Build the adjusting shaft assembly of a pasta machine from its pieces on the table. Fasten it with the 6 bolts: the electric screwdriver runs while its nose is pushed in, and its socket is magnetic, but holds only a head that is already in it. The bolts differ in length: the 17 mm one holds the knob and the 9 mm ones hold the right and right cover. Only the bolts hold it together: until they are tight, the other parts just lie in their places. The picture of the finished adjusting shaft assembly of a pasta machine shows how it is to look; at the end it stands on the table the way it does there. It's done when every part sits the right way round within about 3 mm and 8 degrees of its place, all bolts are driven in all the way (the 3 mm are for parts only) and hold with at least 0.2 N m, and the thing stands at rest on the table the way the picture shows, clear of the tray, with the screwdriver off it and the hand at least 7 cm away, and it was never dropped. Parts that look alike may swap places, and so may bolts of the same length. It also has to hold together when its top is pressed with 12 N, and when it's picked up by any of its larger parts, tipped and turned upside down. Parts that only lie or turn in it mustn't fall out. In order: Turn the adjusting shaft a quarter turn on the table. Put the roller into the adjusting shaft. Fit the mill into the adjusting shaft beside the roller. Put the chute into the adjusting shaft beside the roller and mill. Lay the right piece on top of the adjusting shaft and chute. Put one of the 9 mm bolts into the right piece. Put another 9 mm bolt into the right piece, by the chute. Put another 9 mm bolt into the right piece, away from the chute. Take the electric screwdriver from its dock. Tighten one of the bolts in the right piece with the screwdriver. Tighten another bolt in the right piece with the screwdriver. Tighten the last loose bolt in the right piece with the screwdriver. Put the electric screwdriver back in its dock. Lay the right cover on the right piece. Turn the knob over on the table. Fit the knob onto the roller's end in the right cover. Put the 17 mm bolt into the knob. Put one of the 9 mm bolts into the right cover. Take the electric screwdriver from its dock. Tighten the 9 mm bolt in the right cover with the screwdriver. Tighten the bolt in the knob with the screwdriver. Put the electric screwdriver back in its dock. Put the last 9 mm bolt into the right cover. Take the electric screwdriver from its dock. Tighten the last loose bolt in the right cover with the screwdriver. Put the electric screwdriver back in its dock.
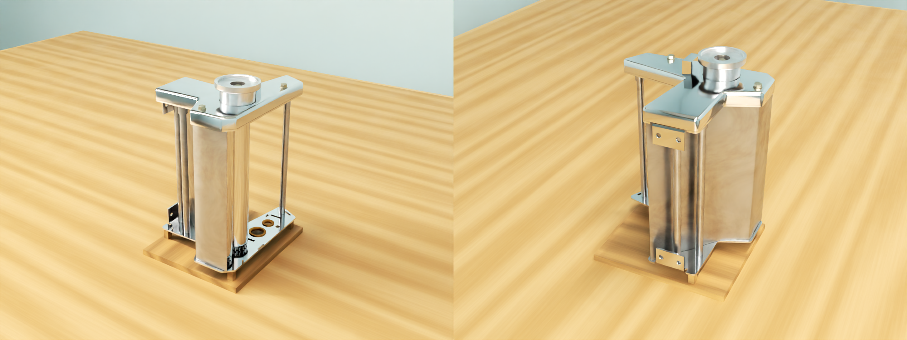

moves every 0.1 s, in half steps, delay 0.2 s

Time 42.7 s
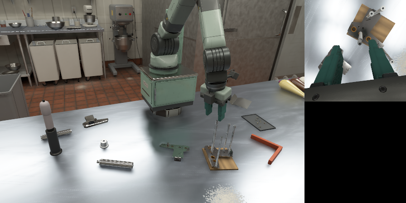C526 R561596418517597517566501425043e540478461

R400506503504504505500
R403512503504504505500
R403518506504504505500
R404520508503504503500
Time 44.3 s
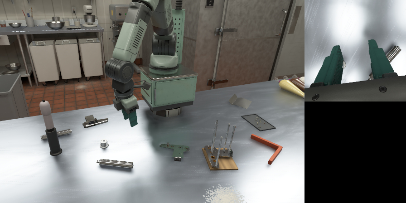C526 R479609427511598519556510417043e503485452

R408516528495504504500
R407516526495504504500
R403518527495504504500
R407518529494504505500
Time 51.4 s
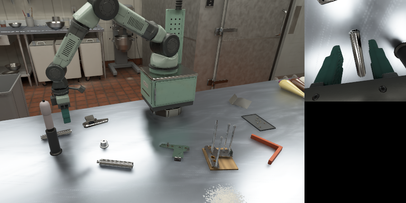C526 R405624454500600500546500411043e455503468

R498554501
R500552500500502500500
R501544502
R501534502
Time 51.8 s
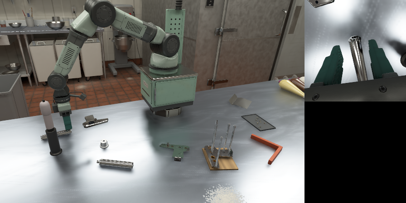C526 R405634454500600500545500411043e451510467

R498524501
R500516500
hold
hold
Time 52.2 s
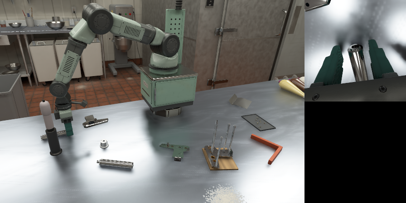C526 R405642454501600500544500410043e448516467

R500500500500500500497
hold
hold
R500500500500500500497
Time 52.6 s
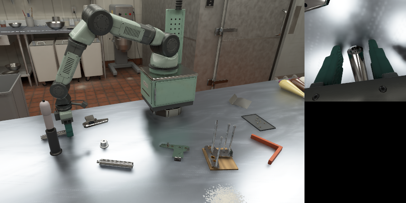C526 R405643454500600500544500410042e448516466

hold
R500500500500500500497
hold
R501500502500500500497
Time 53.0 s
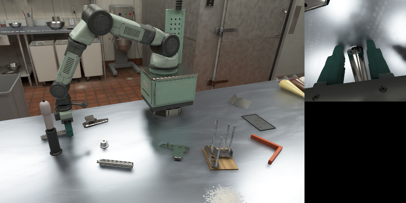C526 R405643454500600500544500410034e448516466

hold
R500500500500500500497
hold
R500500500500500500497
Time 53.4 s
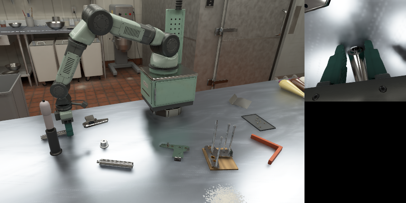C526 R405643454501600500544500410028e448516467

hold
R500500500500500500497
hold
R500500500501500502497
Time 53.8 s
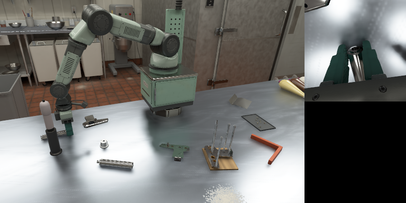C526 R405643454501600500545500410024e448516467

hold
hold
hold
hold
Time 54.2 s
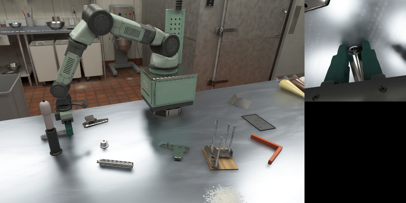C526 R405643454500600501545501411024e449516466

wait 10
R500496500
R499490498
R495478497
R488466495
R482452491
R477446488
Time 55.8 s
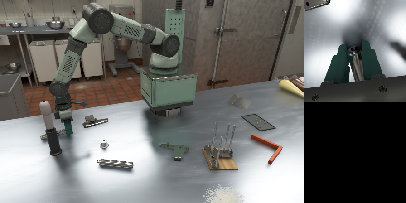C526 R404640454500600501544501410024e449515466

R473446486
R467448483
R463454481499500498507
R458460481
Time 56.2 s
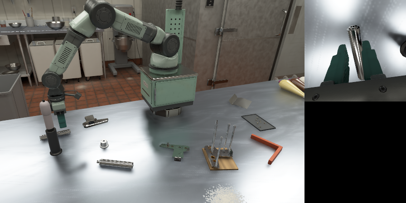C526 R399629451500600501544501410024e451510467

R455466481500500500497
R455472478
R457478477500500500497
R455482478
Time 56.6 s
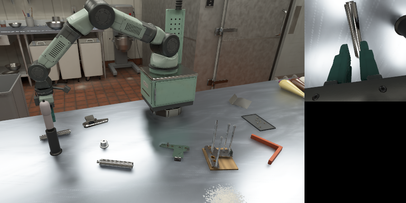C526 R390620447500600500545500410018e451510467

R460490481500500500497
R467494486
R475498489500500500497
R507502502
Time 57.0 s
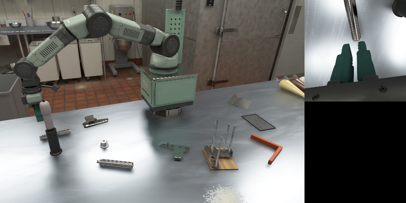C526 R381617442501600501545500410012e448517467

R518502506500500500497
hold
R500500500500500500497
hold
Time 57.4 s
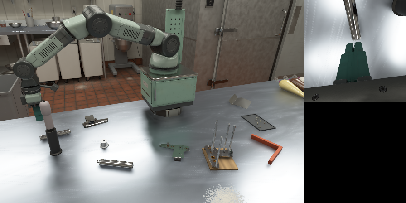C526 R381617442501600501544500410001e447518467

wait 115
R500500500500500500540
R501502502500500500540
R507502505500500500540
R518504509500500500540
R529508512500498500531
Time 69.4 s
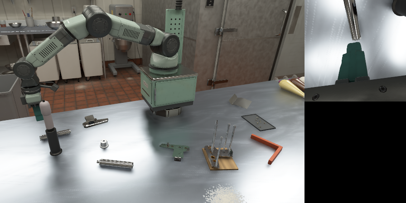C526 R381617443501600501544500410000e447518467

R547512521
R559516529
R564516532500498500500
R566516531
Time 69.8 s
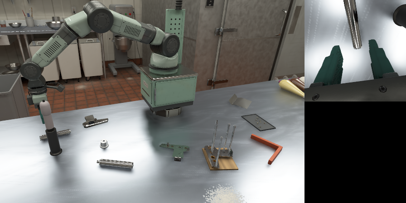C526 R388619446501600500545500411044e450512467

R553512526
R540508519500500500500
R522504510
R510504505
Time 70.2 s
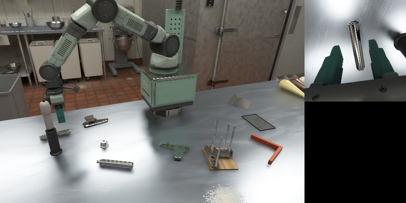C526 R401622452500600500546500411044e454504468

hold
hold
R500500500
hold
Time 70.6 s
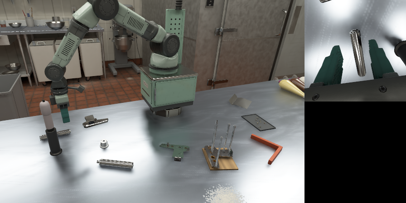C526 R404623454500600500546500411044e455502469

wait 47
R500504500
R500512500
R500524500
R500538500500502500500
R500548500
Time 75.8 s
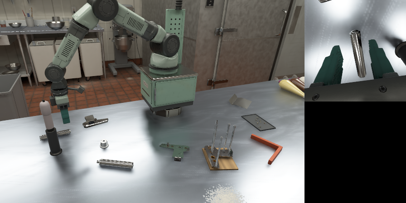C526 R404625454500600500546500411044e454503469

R500554500498502501500
R498552501498502501500
R498544501
R500534500
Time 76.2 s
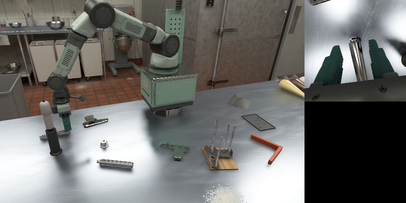C526 R404635454500600500545500411044e451510467

R500524500
R500514500
R502508499
R502504499
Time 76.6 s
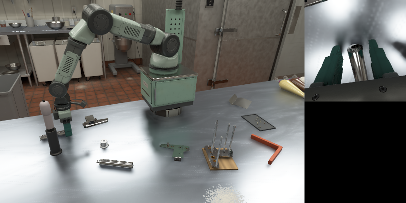C526 R404642454500600500545500410044e448516467

R500502500
R500500500500502500497
R500500500
hold
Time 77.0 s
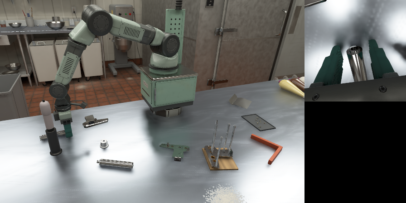C526 R404643454500600500544500410044e448517467

R498500501500498500497
hold
R500500500500500500497
hold
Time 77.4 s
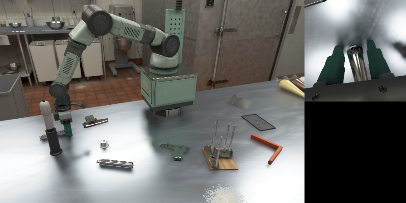C526 R404643454500600500544500410038e448517467

R500500500500500500497
hold
R500500500500500500497
hold
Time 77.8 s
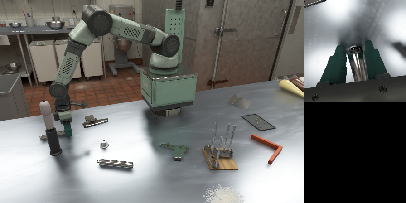C526 R404643454500600500544500410032e448517467

R500500500500500500497
hold
R500500500500500500497
hold
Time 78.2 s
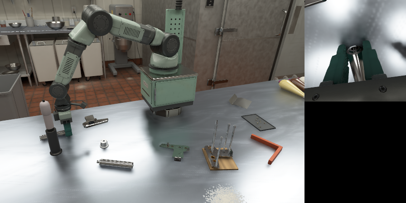C526 R404643454500600500544500410026e448517467

R500500500500500500497
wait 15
R500498500
R500494500
R497486500
R495478497
R490468495501500502500
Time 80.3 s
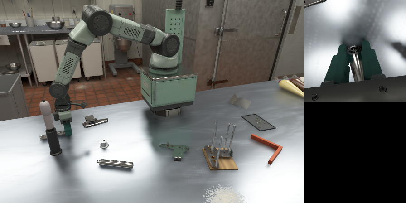C526 R404643454500600500544500410024e448516467

R488462492
R484458490
R482458491
R478456490
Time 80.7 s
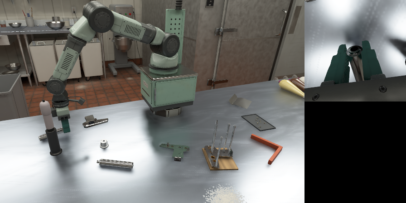C526 R402637453500600500544501410024e450513466

R474456488
R470460486
R466464484500500500500
R463468484
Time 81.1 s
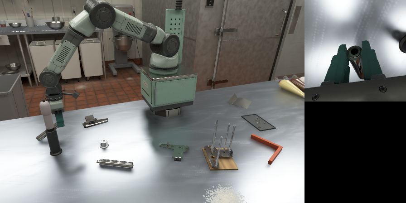C526 R398628450500600500544500410024e451510467

R459474482
R460480481
R459480480
R459482480
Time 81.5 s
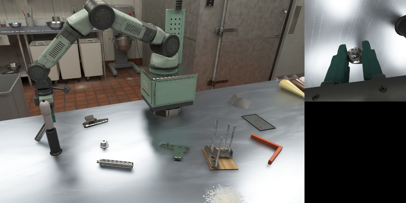C526 R390621447500600501544500410024e450511467

R460488481
R469492485
R474496488
R482498491
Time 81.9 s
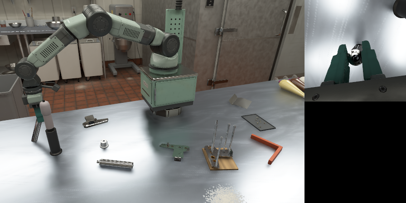C526 R381617443500600501544501410024e447518467

R488500495
R492502496
hold
R500502500
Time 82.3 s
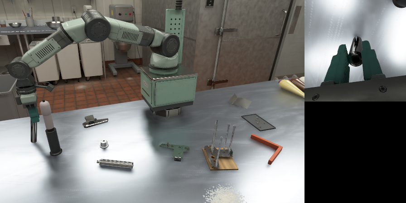C526 R377616441500600501544500410024e445522467

hold
hold
hold
hold
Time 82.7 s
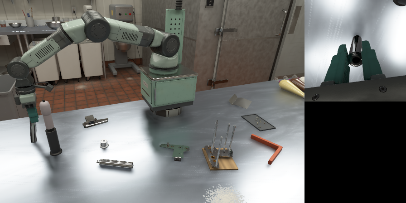C526 R377616440500600500544500410024e445523467

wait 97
R500502500500500500490
R501500502
R503494500
R503480497500498500500
R505460493501494502500
R511438488501488502500
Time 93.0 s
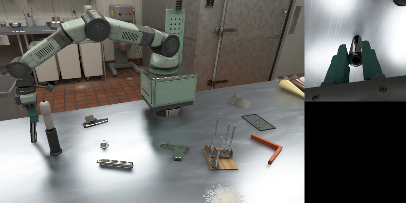C526 R377616441500600500544500410024e445522467

R519422482500482503500
R526410478501476504500
R530404477501474504500
R532402478501472504500
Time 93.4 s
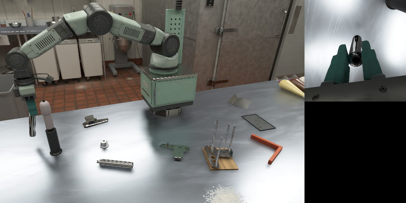C526 R379605438499600501552501414024e449514467

R531402481500472506500
R531404481500472506500
R536402480500472506500
R535406483500472506500
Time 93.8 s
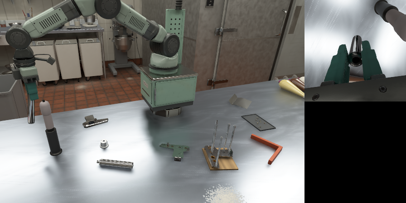C526 R386585434495600501568504427024e458499468

R534410482500472506500
R537418482500472506500
R541426481500470506500
R545442482501468504500
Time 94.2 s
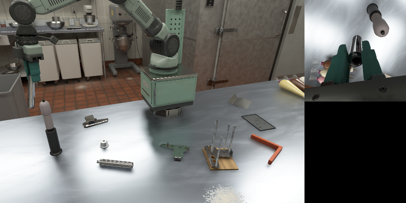C526 R394564430491600499582507443024e467487471

R548456480501466504500
R551472480503464503500
R551480480504464502500
R553490479504464502500
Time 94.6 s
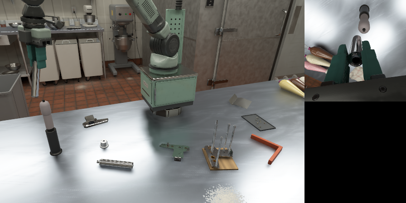C526 R403552426488599497593510464024e476479474

R551496480504464502500
R554502480504462502500
R554506480504462502500
R554506480504462502500
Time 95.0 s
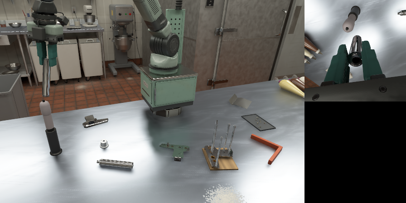C526 R415549421488599497599512491024e482474476

R554504480504464502500
R554504480504464502500
R554506480504464502500
R557506483504462502500
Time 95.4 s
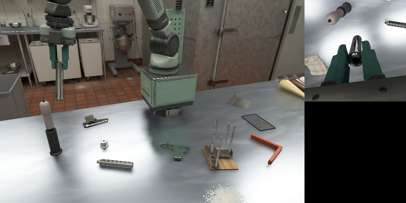C526 R426551417487599497597513520024e488471477

R560508484504462502500
R555508485504464502500
R555508485506462500500
R556506486504462502500
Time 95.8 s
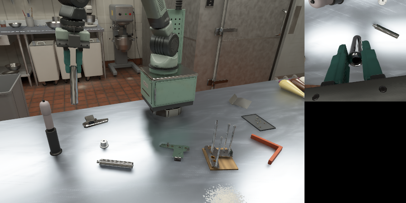C526 R438553413487599497588513546024e492469478

R555504487504464502500
R559502486504464502500
R558504488504464502500
R556506489501462502500
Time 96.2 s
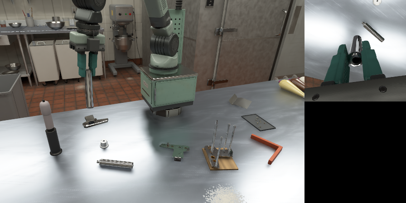C526 R451555410487599496571512569024e496467479

R556504489501462502500
R558504491504462502500
R559506489504464502500
R559506489501464502500
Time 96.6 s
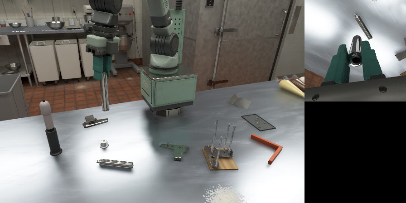C526 R463556408486599495549511586024e500466480

R559506492501462502500
R556504492503462503500
R556504495504464502500
R557506493504464502500
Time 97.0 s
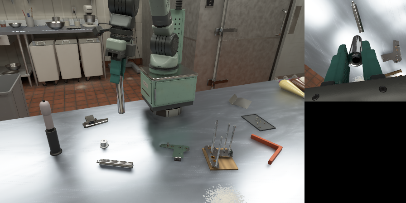C526 R476558406486599493523510597024e503465481

R559506495501462502500
R560506494501462502500
R561506495501462502500
R558508498503464503500
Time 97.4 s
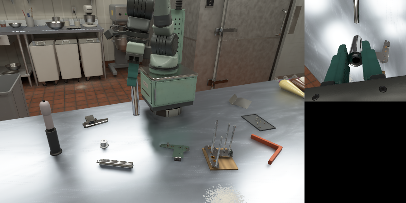C526 R488560405487599492495507600024e506464482

R556506497501464502500
R561506498501462502500
R560506499501462502500
R558506501501462502500
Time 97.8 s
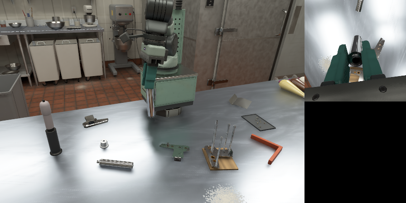C526 R501562404488599490467506594024e508464482

R558506501501462502500
R558504501501464502500
R561504501501462502500
R559506502500462503500
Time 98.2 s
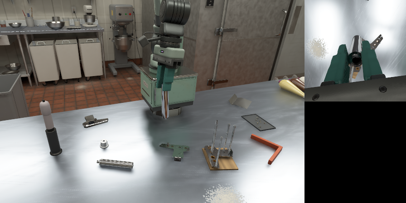C526 R513563404489599487442504581024e511463481

R558506503500464503500
R561506504501464502500
R559504502501462502500
R557506502500462500500
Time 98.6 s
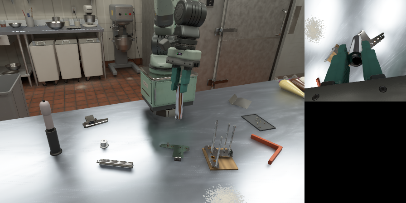C526 R526565404491599485422503562024e513464480

R558506503498462501500
R558506506500464503500
R557504509500464503500
R560504509500462500500
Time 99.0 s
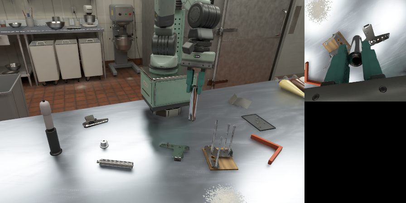C526 R539567405495598483407501537024e515465478

R555506509500466500500
R546506508500472500500
R534504506498478501500
R518500503498486501500
